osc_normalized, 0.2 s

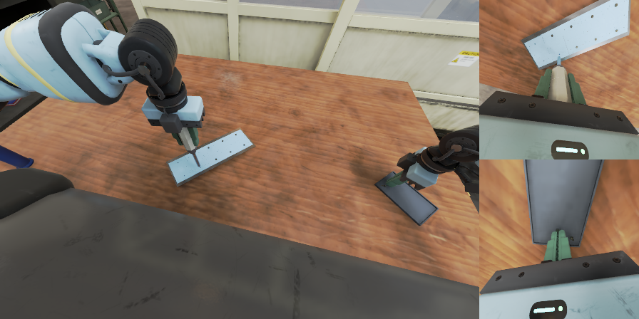R 509 -419 775, 0 0 -100, -87 49 0, 2. L 423 206 922, 0 0 -100, 17 -99 0, 30. Base. Camera 195 15 1253, 51 12 -85, 22 -97 0

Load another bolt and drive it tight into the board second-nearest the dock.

[0.001, 0.001, 0.006, 0.000, 0.000, 0.000, 1.00, 0.000, 0.000, 0.000, 0.000, 0.000, 0.000, 0.74, 0.000, 0.000, 0.000]
